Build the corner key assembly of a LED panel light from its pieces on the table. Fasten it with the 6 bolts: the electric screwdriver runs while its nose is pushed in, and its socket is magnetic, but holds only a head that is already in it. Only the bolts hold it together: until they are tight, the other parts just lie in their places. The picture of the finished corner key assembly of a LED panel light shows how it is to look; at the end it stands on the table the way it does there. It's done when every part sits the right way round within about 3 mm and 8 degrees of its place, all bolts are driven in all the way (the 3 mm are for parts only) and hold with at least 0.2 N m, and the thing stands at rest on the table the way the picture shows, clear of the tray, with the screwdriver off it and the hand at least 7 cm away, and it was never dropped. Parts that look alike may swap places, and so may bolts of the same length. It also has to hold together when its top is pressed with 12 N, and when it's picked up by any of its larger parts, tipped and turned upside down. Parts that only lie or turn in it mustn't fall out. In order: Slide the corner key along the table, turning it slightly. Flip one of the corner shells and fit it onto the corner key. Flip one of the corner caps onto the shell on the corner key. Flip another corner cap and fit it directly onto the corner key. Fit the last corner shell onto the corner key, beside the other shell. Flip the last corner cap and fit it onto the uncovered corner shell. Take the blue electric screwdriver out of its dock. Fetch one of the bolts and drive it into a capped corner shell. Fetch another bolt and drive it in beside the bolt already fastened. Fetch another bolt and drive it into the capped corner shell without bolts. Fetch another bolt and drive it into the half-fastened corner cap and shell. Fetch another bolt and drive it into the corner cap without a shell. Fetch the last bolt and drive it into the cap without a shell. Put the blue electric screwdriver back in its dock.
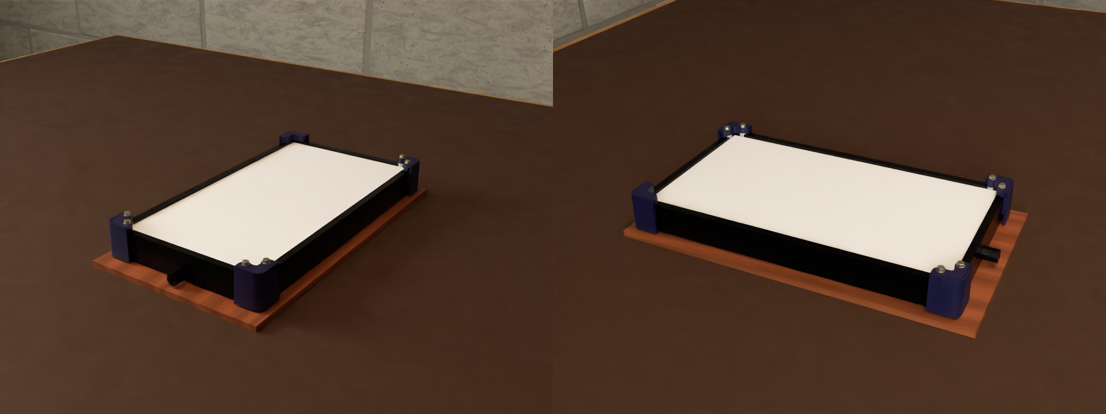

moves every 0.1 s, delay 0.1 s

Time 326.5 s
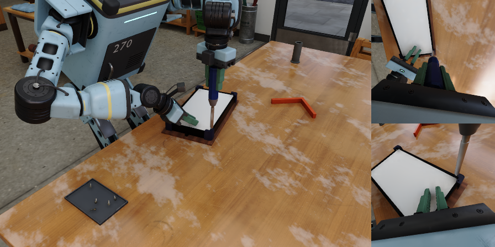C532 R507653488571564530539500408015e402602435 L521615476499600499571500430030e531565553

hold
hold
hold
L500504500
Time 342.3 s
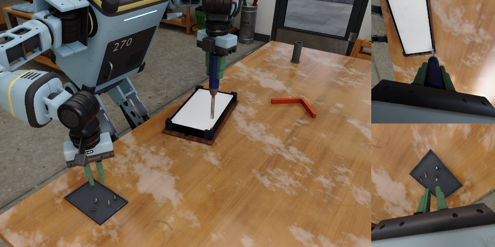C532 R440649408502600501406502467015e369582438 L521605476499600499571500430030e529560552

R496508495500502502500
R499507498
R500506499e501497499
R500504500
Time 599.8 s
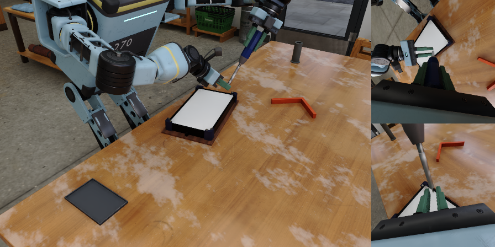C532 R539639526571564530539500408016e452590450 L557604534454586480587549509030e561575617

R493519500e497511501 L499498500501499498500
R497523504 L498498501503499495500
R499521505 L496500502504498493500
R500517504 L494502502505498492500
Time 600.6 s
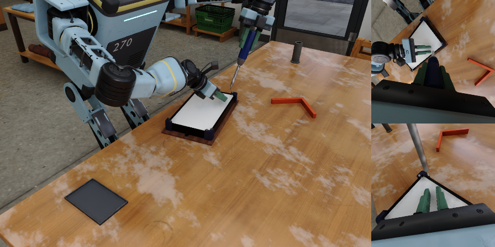C532 R537653527571564530539500408016e451600452 L553606535476597489595526519030e561570616

R500504500 L491503503506496488500
L493503502505498490500
R499503500 L495502501504498493500
L496502501502498495500
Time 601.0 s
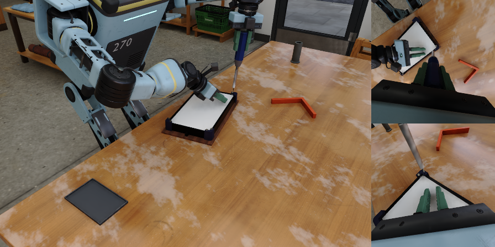C532 R537653527571563530540500408016e450601452 L549607536494600497597506525030e560567613

L498502501502499496500e499495498
L499502501
L499503500501500499500
L499506501
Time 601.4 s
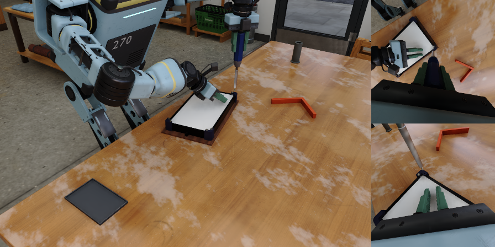C532 R537653527571563530540500408016e450600453 L548608537499600499596501526030e560565613

L500501500500500499500
L500501500
hold
hold
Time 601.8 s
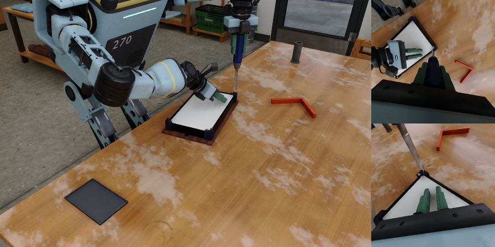C532 R537653528571563531540500408016e450600453 L548610537500600500596500527030e560566612

hold
hold
hold
hold
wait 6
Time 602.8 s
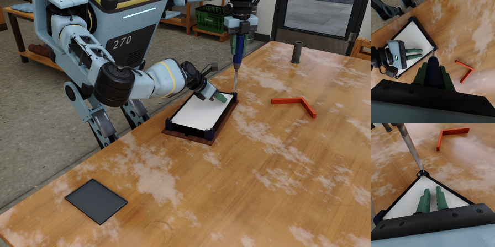C532 R537653528571563531540500408016e450600453 L548610537500600500596500527030e560566612

hold
hold
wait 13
L500501499
L500502499
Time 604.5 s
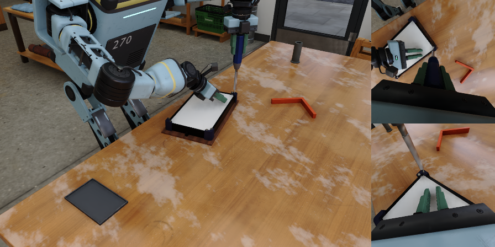C532 R537653528571563531540500408016e450600453 L548610537500600500596500527030e560566612

L500502499
L500501499
L500501500
L500501500
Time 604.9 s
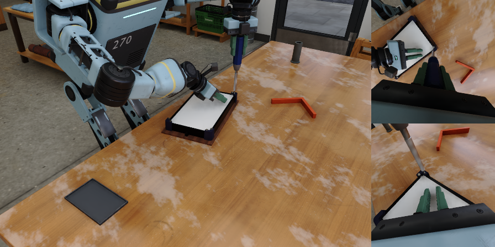C532 R537653528571563531540500408016e450600453 L548611537500600500596500527030e560567612

L500502500
hold
hold
hold
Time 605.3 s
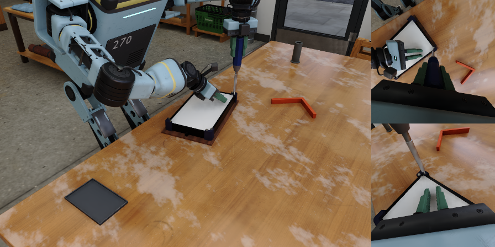C532 R537653528571563531540500408016e450600453 L548612537500600500596500527030e560567612

L501500499
hold
L501500500
L500500501
hold
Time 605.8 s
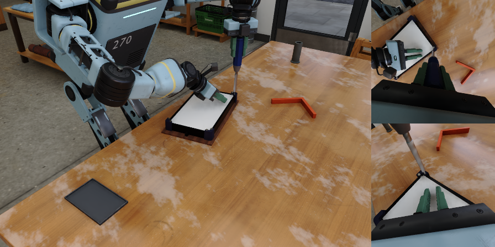C532 R537653528571563531540500408016e450600453 L548612537500600500596500527030e560568612

L500500500
L500501499
L500502499
L500503500
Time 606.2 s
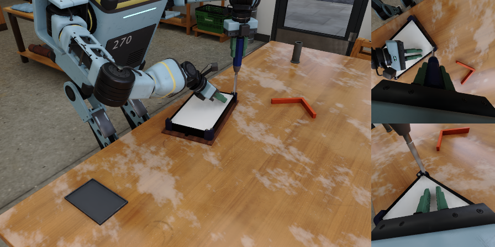C532 R537653528571563531540500408016e450600453 L548613537500600500596500527030e560568612

L500502500
L501502500
hold
hold
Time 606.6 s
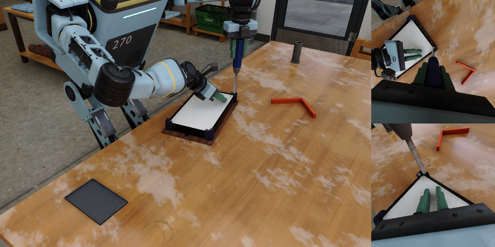C532 R537653528571563531540500408016e450600453 L548614537500600500596500527030e560568612

L500501500
hold
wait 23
L500503500
L500504500
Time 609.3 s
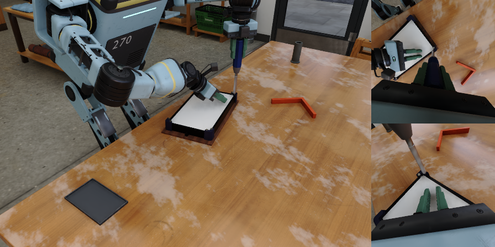C532 R537653528571563531540500408016e450600453 L548614537500600500596500527030e560569612

L501504500
hold
hold
hold
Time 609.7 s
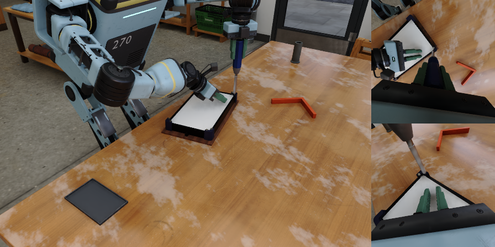C532 R537653528571563531540500408016e450600453 L548615537500600500596500527030e560569612

L500503500
hold
hold
L501503499
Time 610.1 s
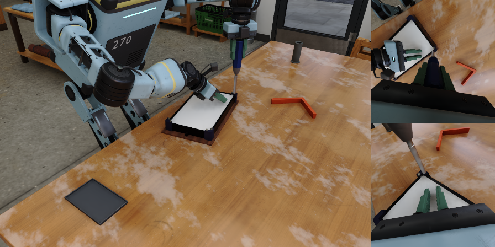C532 R537653528571563531540500408016e450600453 L548615537500600500596500527030e560569612

hold
hold
L500503500
hold
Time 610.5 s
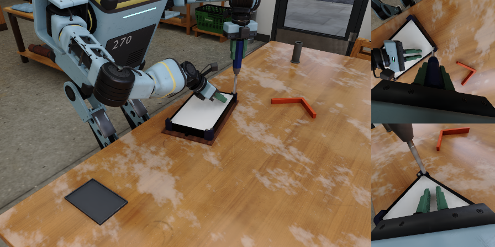C532 R537653528571563531540500408016e450600453 L548615537501600500596500527030e560569612

hold
hold
hold
L501503500
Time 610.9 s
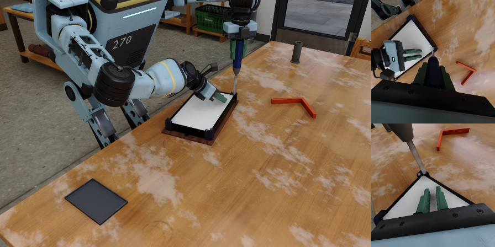C532 R537653528571563531540500408016e450600453 L548615537501600500596500527030e560569612

hold
hold
hold
hold
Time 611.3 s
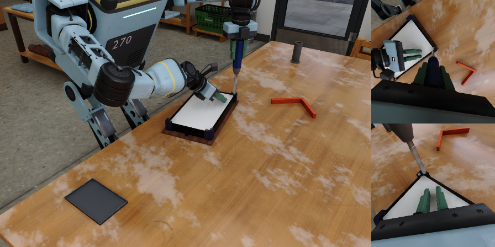C532 R537653528571563531540500408016e450600453 L548615537500600500596500527030e560569612

hold
L501503499
hold
hold
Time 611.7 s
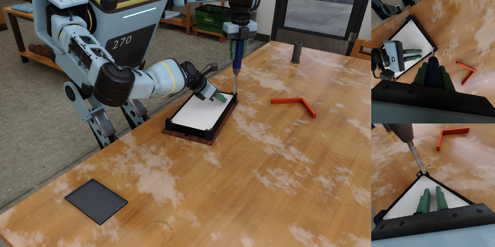C532 R537653528571563531540500408016e450600453 L548615537500600500596500527030e560569612

L500503500
hold
hold
hold
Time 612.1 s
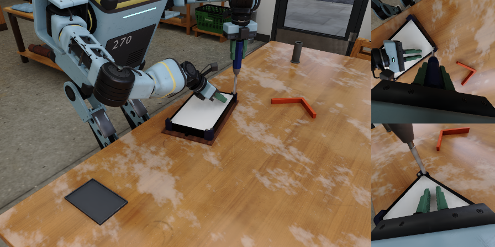C532 R537653528571563531540500408016e450600453 L548615537501600500596500527030e560569612

hold
L501503500
hold
L500504500
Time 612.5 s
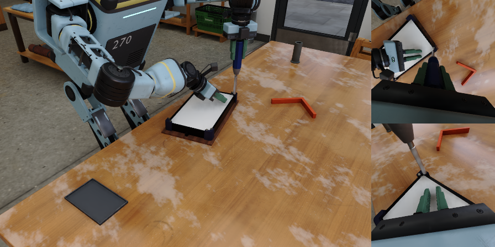C532 R537653528571563531540500408016e450600453 L548615537500600500596500527030e560569612

hold
hold
hold
hold
